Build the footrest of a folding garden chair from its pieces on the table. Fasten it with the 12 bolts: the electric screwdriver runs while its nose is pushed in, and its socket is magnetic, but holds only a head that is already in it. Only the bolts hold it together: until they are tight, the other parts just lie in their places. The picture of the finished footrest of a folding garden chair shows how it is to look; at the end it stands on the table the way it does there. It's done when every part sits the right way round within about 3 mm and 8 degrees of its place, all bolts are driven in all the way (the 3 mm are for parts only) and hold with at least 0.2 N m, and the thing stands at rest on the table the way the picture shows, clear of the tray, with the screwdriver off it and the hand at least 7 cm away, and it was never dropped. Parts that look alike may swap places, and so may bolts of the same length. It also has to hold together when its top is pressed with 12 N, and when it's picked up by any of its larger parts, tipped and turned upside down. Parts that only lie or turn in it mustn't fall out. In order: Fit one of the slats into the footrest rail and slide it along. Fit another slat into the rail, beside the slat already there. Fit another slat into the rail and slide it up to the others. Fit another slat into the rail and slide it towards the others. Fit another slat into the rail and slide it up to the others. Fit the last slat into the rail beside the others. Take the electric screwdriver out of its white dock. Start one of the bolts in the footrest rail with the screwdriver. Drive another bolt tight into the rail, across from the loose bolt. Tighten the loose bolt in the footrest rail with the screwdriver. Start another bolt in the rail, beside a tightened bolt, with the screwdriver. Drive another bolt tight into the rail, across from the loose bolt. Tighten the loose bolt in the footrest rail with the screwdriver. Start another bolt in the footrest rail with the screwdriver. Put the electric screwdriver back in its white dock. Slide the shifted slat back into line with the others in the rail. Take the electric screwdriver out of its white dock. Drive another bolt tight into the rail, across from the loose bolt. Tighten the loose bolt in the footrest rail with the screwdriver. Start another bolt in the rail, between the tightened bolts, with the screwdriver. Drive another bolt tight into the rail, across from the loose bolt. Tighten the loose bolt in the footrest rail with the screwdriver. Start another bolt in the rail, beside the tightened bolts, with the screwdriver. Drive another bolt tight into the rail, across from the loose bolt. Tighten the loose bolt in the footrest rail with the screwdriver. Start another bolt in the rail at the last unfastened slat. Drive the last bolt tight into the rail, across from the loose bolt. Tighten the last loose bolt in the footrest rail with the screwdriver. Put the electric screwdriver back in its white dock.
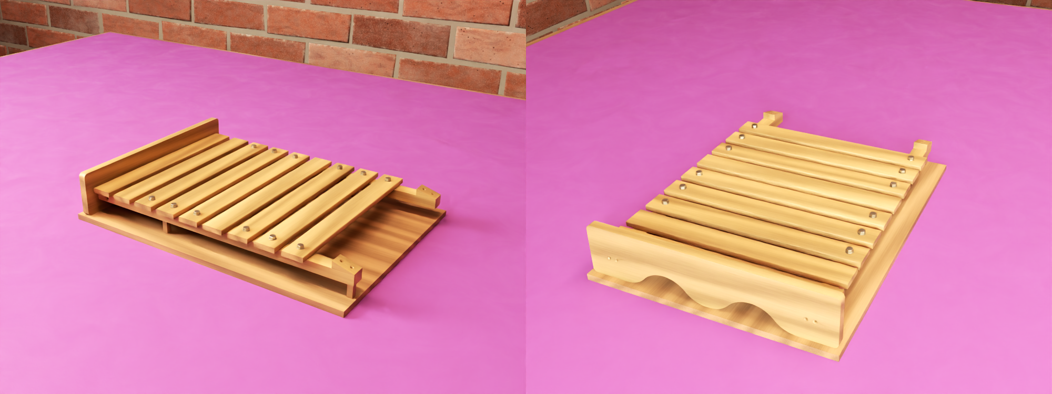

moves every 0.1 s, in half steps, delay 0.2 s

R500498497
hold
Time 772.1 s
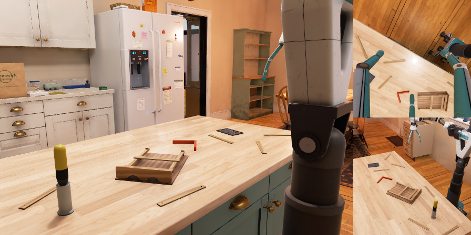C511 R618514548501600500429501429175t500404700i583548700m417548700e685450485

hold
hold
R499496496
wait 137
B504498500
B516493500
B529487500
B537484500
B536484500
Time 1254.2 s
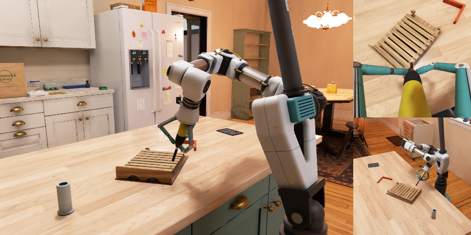C511 R498575497476589539596527498021t500484666i515508666m485508665e549495549

hold
Ri474487480
Rm526487480
hold
B500498500
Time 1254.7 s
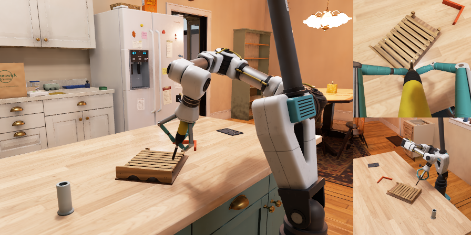C511 R498574497476589539596527498021t500484666i515508666m485508665e549494549

B500492500
B500483500
Rt500519489 B500473501
B500464501
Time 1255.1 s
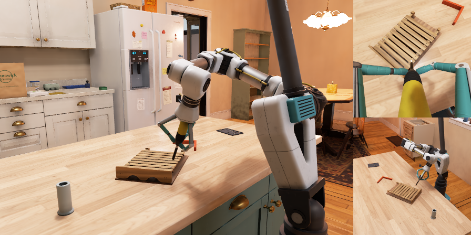C511 R499575498477589539597526498021t500484666i515508666m486508665e551494551

B500456500
B500450500
B500445501
B500441501
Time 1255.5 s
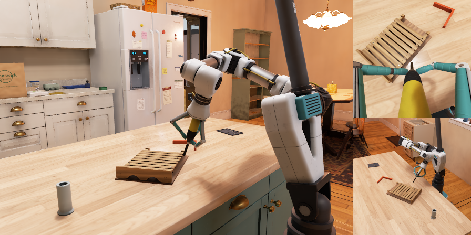C511 R511574510476589539596527498021t500484666i515508666m486509665e561494561

B501437501
Ri473488480 B501433501
B500429501
B500428500
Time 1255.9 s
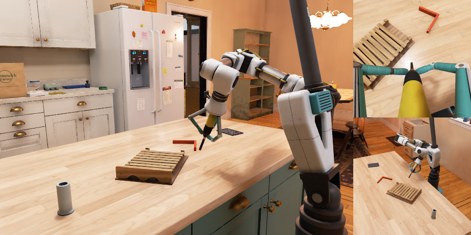C511 R528575527476589539596526499021t500484666i515508666m486509665e578494577

B500429500
B500431501
B500435501
B500441501
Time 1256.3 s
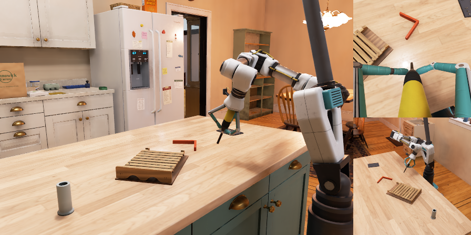C511 R554574553476589538596527499021t500484666i515509666m485509665e605494605

B500446500
B500451500
B500457501
B500464501
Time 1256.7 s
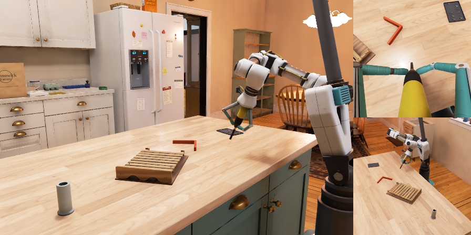C511 R570575568476589539596526499021t500484666i515509666m485509665e620494620

B501472500
B501482500
B500492500
hold
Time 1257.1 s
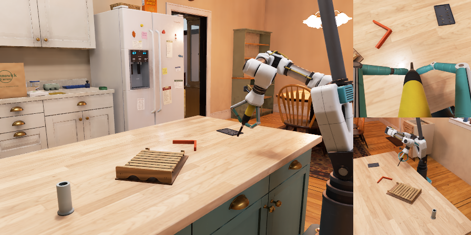C511 R580574579475589538596527499021t500484666i515509666m485509665e629494630

hold
hold
hold
hold
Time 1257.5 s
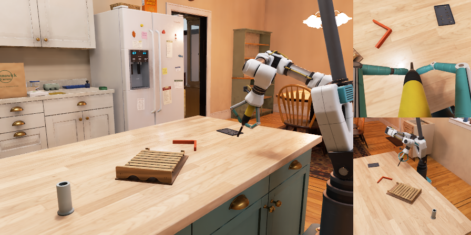C511 R577575576476589539597526499021t500484666i515509666m485509665e629494629

hold
hold
hold
hold
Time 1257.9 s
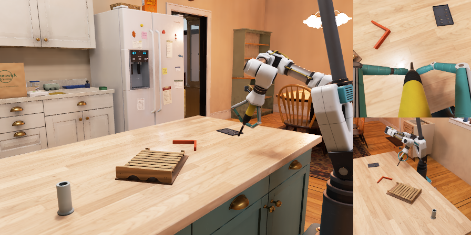C511 R580574580475589538596527499021t500484666i515509666m485509665e631494631

hold
hold
hold
R508496503 B500500500
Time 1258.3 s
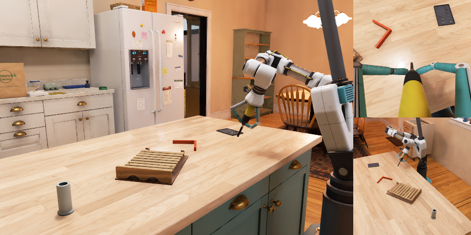C511 R578575577476589539596526499021t500484666i515509666m485509665e629494629

R507496502
hold
hold
hold
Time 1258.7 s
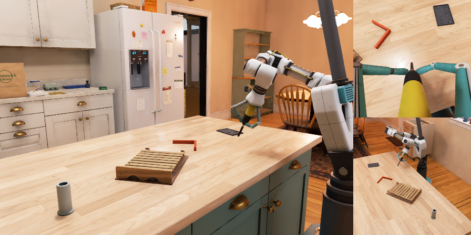C511 R579574578476589538596527499021t500484666i515509666m485509665e630494630

hold
hold
hold
hold
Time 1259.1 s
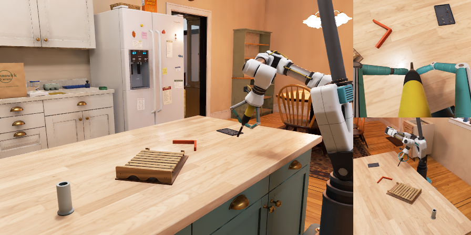C511 R578575577476589539596526499021t500484666i515509666m485509665e629495629

hold
hold
R499496496
hold
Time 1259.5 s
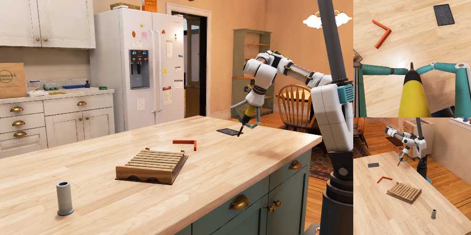C511 R579575578476589538596527499021t500484666i515509666m485509665e629494630

hold
hold
hold
hold
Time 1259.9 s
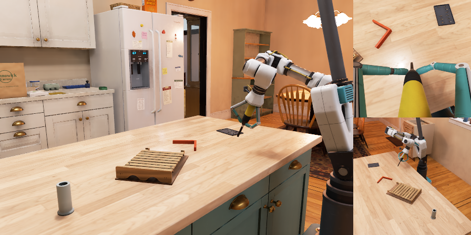C511 R578575577476589539596527499021t500484666i515509666m485509665e629494630

hold
hold
hold
hold
hold
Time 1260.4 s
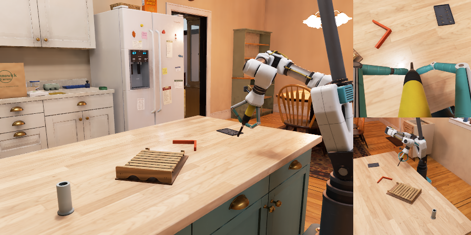C511 R579575577476589538596527499021t500484666i515509666m485509665e629494630

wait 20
R503496500503498500500
R509490511507488505500
R516488531512478508500
R522490563518464511500
R529498591520456514500
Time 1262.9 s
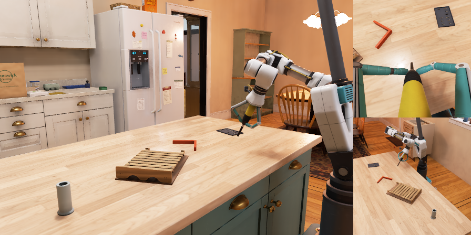C511 R579574579472587540596529505021t500484666i515509666m485509665e631493631

R530504611517454514500
R531508621510458512500e653528616
R530510627504462510500
R527512630498466510500t500518489e703564610
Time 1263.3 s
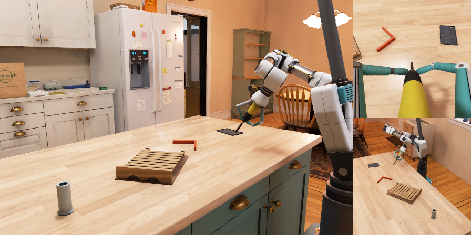C511 R583574597455580539588534532021t500484666i515509666m485509665e650494647

R525510629492470509500e722576591
R525510627488472510500
R520510628482474510500e728596541
R522518629479476510500
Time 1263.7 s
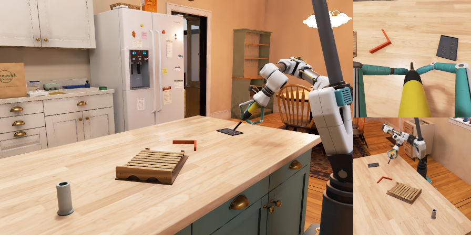C511 R586576616445578528580540545021t500484666i515509666m485509665e675502661

R520524633474478512500
R522528632471480515500
R523528634465480517500
R523528636462482520500
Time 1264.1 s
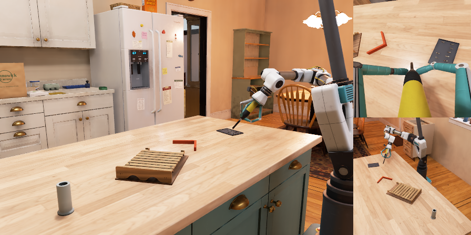C511 R589580636438577510571550550021t500484666i515509666m485509665e710518666

R523532636457482524500
R522540632453484528500
R521550619450486530500
R518552603452490531500
